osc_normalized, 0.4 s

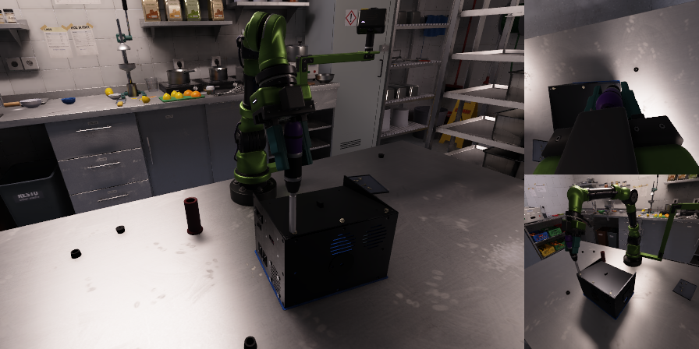R 486 -126 333, 43 -1 -90, 0 -100 1, 34. Camera 886 -369 524, -83 38 -42, 43 90 -3

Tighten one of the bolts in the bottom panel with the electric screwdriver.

[0.003, -0.002, 0.002, 0.000, 0.000, 0.000, 0.47]
